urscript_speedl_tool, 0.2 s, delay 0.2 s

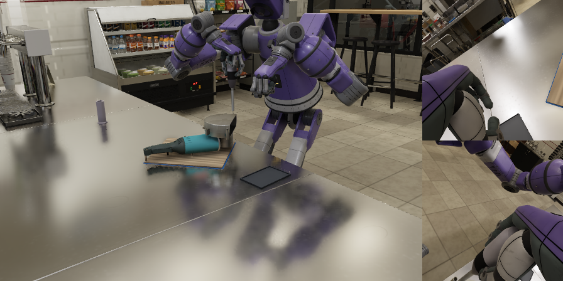R 77 276 1517, 5 100 3, 91 -3 -42, 29, tips 15 22 125, 23 66 125, 6 67 126, -10 43 55. L 165 314 1246, 0 100 1, 76 0 65, 7, tips 17 -31 107, 18 -63 108, 6 -43 74, -10 -40 66. Base. Camera 572, -1 34 94, 100 2 0

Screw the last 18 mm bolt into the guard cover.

speedl(in_tool([-0.001, 0.004, 0.022, 0.00, 0.00, 0.00]), a=5) # right
rq_move(217) # right
set_thumb([0.000, 0.000, 0.000]) # right
set_index([0.000, 0.000, 0.000]) # right
set_middle([-0.002, 0.004, 0.005]) # right
set_ring([0.000, 0.000, 0.000]) # right
speedl(in_tool([0.000, 0.000, 0.000, 0.00, 0.00, 0.00]), a=5) # left
rq_move(236) # left
set_thumb([0.000, 0.000, 0.000]) # left
set_index([0.000, 0.000, 0.000]) # left
set_middle([0.000, 0.000, 0.000]) # left
set_ring([0.000, 0.000, 0.000]) # left
set_base([0.000, 0.000, 0.00])
